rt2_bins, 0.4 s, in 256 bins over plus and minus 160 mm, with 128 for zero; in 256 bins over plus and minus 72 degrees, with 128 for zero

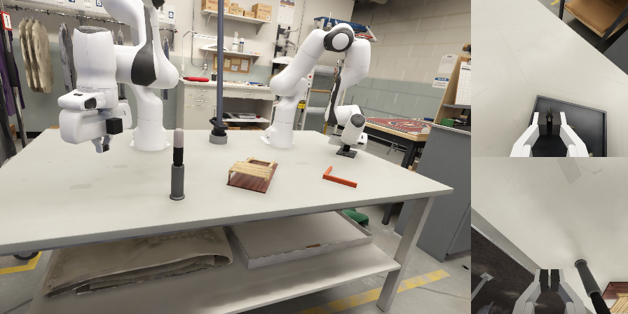R 577 -506 171, 0 1 -100, -80 60 1, 3. L 195 718 20, -56 44 -70, 62 78 0, 6. Camera 1292 -425 406, -87 36 -33, 35 93 10

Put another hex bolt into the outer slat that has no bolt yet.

0 128 128 128 128 128 128 235 135 120 146 127 126 126 243
